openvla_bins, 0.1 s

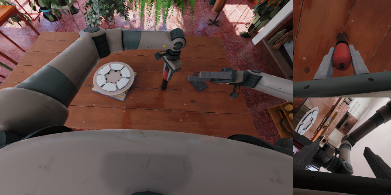R 233 -99 496, -100 -5 2, -2 8 -100, 120. L 132 -138 690, 1 44 90, -45 -80 39, 37. Base. Camera 705, 0 -43 -90

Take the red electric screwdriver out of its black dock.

128 128 128 128 128 128 239 128 124 120 128 128 128 0 128 128 128
